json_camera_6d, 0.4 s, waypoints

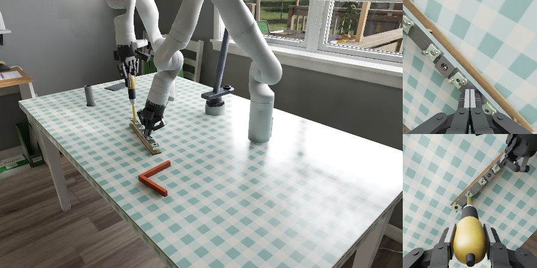R -292 -221 1251, 1 90 43, -29 41 -86, 36. L -212 -13 1214, -32 79 52, 89 44 -13, 0. Camera 1339, -1 -90 -44
{"right": {"position": [-0.292, -0.221, 1.251], "rotation": [0.956, 0.121, -0.268, -0.294, 0.414, -0.862], "gripper": 0.036}, "left": {"position": [-0.212, -0.013, 1.214], "rotation": [0.332, -0.415, 0.847, 0.886, 0.444, -0.129], "gripper": 0.000}}

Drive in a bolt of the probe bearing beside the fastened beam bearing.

{"right": {"position": [-0.292, -0.215, 1.257], "rotation": [0.953, 0.126, -0.276, -0.304, 0.422, -0.854], "gripper": 0.026}, "left": {"position": [-0.214, -0.004, 1.218], "rotation": [0.320, -0.418, 0.850, 0.893, 0.433, -0.123], "gripper": 0.000}}
